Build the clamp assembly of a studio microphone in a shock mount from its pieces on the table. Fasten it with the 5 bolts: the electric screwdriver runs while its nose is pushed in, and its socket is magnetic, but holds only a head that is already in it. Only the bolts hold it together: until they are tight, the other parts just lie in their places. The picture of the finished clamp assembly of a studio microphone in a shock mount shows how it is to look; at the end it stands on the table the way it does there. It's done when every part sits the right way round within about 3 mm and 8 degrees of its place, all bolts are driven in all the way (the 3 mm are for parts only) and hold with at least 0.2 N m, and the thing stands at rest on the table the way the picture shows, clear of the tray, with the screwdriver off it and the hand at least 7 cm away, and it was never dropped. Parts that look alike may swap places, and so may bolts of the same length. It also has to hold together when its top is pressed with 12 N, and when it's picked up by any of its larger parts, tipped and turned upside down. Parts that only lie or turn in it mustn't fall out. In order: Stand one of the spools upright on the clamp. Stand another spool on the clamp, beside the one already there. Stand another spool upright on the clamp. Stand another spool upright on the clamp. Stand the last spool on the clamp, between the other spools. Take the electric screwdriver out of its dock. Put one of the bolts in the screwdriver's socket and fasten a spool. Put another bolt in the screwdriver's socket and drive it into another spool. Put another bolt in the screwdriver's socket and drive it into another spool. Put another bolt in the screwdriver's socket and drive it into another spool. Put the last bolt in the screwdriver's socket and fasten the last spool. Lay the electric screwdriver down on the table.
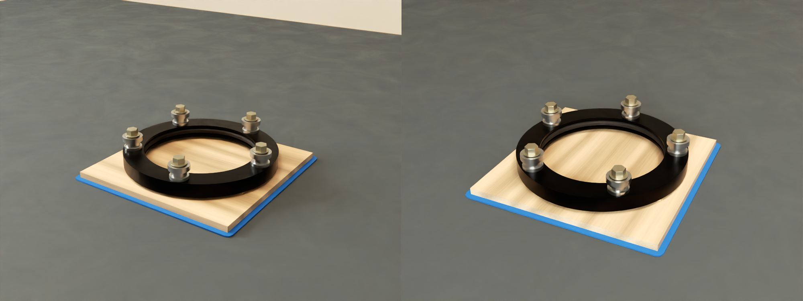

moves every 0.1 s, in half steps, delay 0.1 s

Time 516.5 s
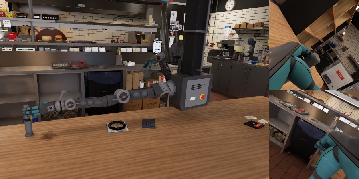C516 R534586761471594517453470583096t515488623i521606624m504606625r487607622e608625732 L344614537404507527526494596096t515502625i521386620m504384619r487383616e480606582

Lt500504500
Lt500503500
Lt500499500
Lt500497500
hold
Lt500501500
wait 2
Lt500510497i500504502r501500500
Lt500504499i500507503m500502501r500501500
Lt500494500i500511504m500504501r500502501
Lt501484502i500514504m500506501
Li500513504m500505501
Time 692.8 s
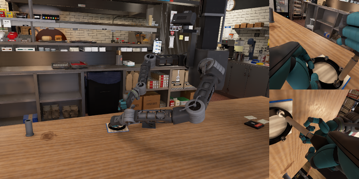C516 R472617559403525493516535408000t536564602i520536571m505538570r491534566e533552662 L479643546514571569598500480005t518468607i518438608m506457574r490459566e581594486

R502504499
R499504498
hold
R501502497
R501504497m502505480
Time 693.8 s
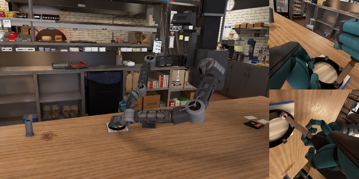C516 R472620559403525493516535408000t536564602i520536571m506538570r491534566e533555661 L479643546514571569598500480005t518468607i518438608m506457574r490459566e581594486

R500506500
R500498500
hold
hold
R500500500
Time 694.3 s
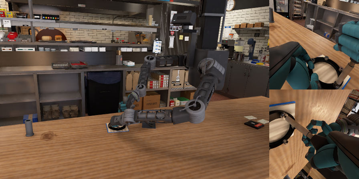C516 R472621559403525493516535408000t536564602i520536571m506538570r491534566e533555661 L479643546514571569598500480005t518468607i518438608m506457574r490459566e581594486

Rm501506480
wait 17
Ri501509482
hold
hold
hold
hold
hold
hold
hold
Rm500505480
hold
hold
hold
hold
Rm501506480
hold
hold
hold
hold
Ri502508482
Rm502506480
hold
hold
hold
hold
hold
hold
hold
hold
hold
hold
Ri501508482m501505480
hold
hold
hold
hold
hold
hold
hold
R500504500500502500500
R501510502
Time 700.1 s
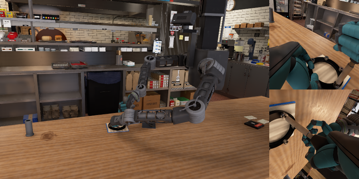C516 R472621559403525493516535408000t537564602i520536571m505538570r491534566e533556661 L479643546514571569598500480005t518468607i518438608m506457574r490459566e581594486

R501514502
hold
hold
R504510503
hold
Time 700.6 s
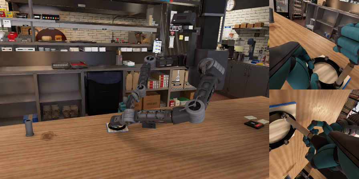C516 R472621559404525493516535408000t537564602i520536571m505538570r490534566e533556661 L479643546514571569598500480005t518468607i518438608m506457574r490459566e581594486

hold
R503510501
R504512503
hold
hold
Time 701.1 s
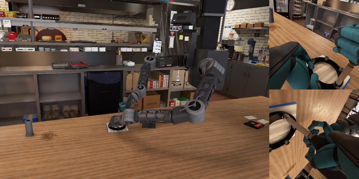C516 R472622559404526493516535408000t537564602i520536571m505538570r490534566e533557661 L479643546514571569598500480005t518468607i518438608m506457574r490459566e581594486

hold
R504510503
R504512503r501508480
hold
hold
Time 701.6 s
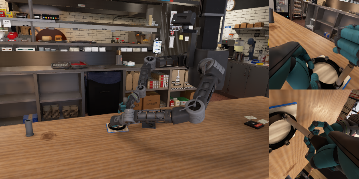C516 R472622559404525493516535408000t537564602i520536571m505538570r491534566e533557661 L478643546514571569598500480005t518468607i518438608m506457574r490459566e581594486

hold
R503512501
hold
hold
hold
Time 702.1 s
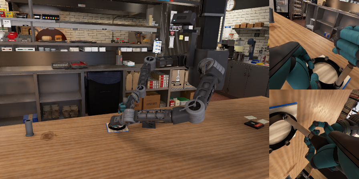C516 R472623559404526493516535408000t537564602i520536571m505538570r491534566e533557661 L478643546514571569598500480005t518468607i518438608m506457574r490459566e581594486

R505510502
hold
R504512503
hold
hold
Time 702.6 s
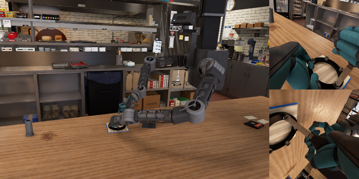C516 R472623559404526493516535408000t537564602i520536571m505538570r491534566e533557661 L478643546514571569598500480005t518468607i518438608m506457574r490459566e581594486

hold
hold
R505512502r500508480
hold
hold
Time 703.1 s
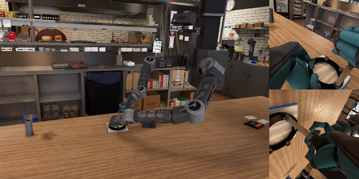C516 R472623559404526493516535408000t537564602i520536571m505538570r491534566e533558661 L478643546514571569598500480005t518468607i518438608m506457574r490459566e581594486

R504512503
hold
hold
hold
hold
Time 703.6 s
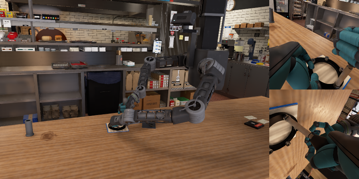C516 R472623559404526493516535408000t537564602i520536571m505538570r490534566e533558661 L478643546514571569598500480005t518468607i518438608m506457574r490459566e581594486

hold
hold
hold
hold
hold
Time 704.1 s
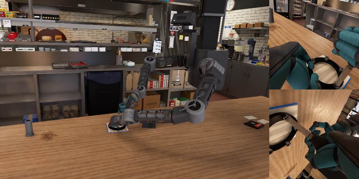C516 R472623559404526493516535408000t537564602i520536571m505538570r490534566e533558661 L478643546514571569598500480005t518468607i518438608m506457574r490459566e581594486

Re558704556
hold
R502506513t498510494i501509481r501508480
R503424505
R502322495m501506480
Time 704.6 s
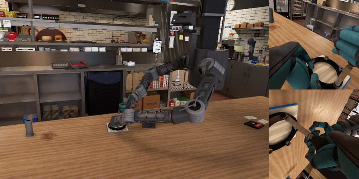C516 R472622559404526494516536408000t537564602i520536571m505537570r491534566e539581668 L479643545514571569598500480005t518468607i518438608m506457574r490459566e581594486

R500324496
R499410498
R503472496499500498500
hold
Ri501509482
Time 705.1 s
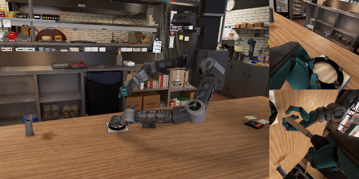C516 R473594558403525493515535408000t537564602i520536571m505537570r491534566e535566670 L479643546514571569598500480005t518468607i518438608m506457574r490459566e581594486

hold
hold
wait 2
Rr500508480
hold
hold
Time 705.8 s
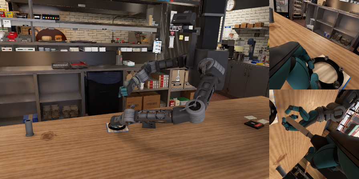C516 R473594558403525493515535408000t537564602i520536571m505537570r491534566e535566670 L479643546514571569598500480005t518468607i518438608m506457574r490459566e581594486

hold
hold
hold
hold
hold
Rt497510494i502509482
hold
hold
hold
hold
Ri501509482
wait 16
Ri501509483
hold
hold
hold
hold
hold
hold
hold
Ri502509483
hold
hold
hold
hold
hold
Ri501509483
hold
Rr499508480
hold
hold
hold
Rr500508480
hold
hold
hold
hold
hold
Rt496510494
hold
hold
hold
hold
hold
hold
Rt497510494
hold
hold
Rt498510494
hold
hold
Ri502509483
hold
hold
hold
hold
hold
hold
hold
hold
Rt497510493i501509483
hold
hold
hold
Rr501508480
hold
hold
hold
Rt497509495
hold
hold
hold
hold
Rr500508480
hold
hold
hold
hold
hold
hold
hold
hold
hold
hold
hold
hold
Rt498510494
hold
hold
hold
hold
hold
R498498501 L500500500
R489494501e497486499 L504500503498504501500
R476486501 L508502507497508504500
R456476501 L515502513496516506500
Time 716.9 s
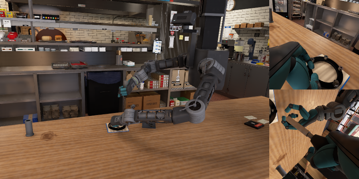C516 R471593558403525493515535408000t537564603i520536571m505537570r491534566e535565670 L480644546515571568597501478005t518468607i518438608m506457574r490459566e581593486

R440470500 L524504517495524509500
R433466499t497510494 L529504524494528510500
R437468497i502509484 L534504528494532510500
R454474496 L536504529494534510500
R472482498 L535506527493532512500
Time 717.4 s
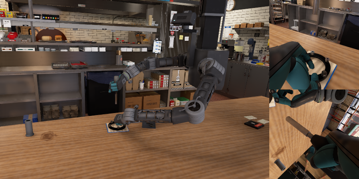C516 R455585558403525494515535408000t537564603i520536571m505537570r491534566e533558665 L487645552525576560589507454005t518468607i518438608m506457574r490459566e581595487

R488490499t497510493 L535508527493532512500
R496496502 L536508529492532511500
L535504530492532511500
L534502528495534512500
L534504528495534512500
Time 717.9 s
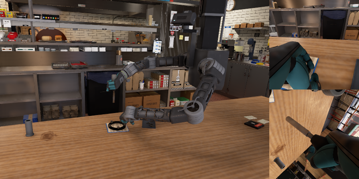C516 R453584558403525493515535408000t537565602i520536571m505537570r491534566e533556664 L498647559532583545570512429005t518468607i518438608m506457574r490459566e580596489

L534506528492532511500
Ri501509483 L535506527492532511500
L535504527492532511500e490496503
Rt497509495 L535506527492532511500
L534506528493534512500
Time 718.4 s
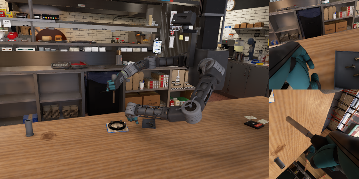C516 R453584558403525493515535408000t537565602i520536571m505537570r491534566e533556664 L507649566534590529543512411005t518468607i518438608m506457574r490459566e578596491

L535506530495534512500
L535506530494532510500
L535504527492532511500
L535504527493532512500
L535506527493532512500
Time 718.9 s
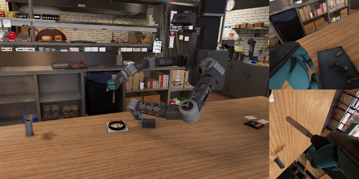C516 R453584558403525493515535408000t537564602i520536571m505537570r491534566e533556664 L517650573530595512512509401005t518468607i518438608m506457574r490459566e576596493

L537506526492532511500
L534506524494530510500
L530504521495526509500
L523502515496518506500
L513502509497512504500
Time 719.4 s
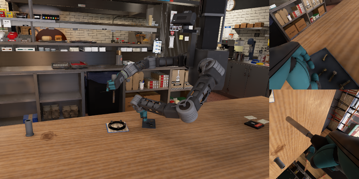C516 R453584558403525493515535408000t537564602i520536571m505537570r491534566e533556664 L526652579522598500484503401005t518468607i518438608m506457574r490459566e574597496

L506500504
hold
hold
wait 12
L500502500
L500504500
